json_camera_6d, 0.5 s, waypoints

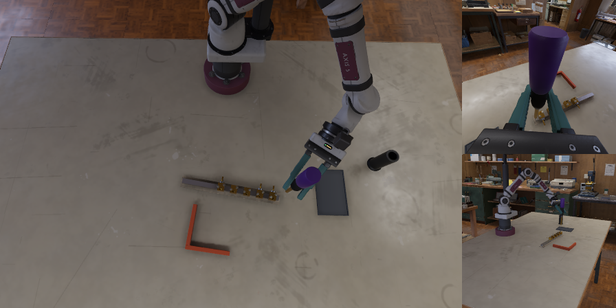R 152 85 579, -51 82 26, -81 -56 16, 29. Camera 781, 1 -30 -95
{"arm": {"position": [0.152, 0.085, 0.579], "rotation": [-0.283, 0.130, -0.950, -0.812, -0.559, 0.165], "gripper": 0.029}}

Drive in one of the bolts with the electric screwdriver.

{"arm": {"position": [0.124, 0.103, 0.611], "rotation": [-0.309, 0.100, -0.946, -0.764, -0.618, 0.184], "gripper": 0.000}}
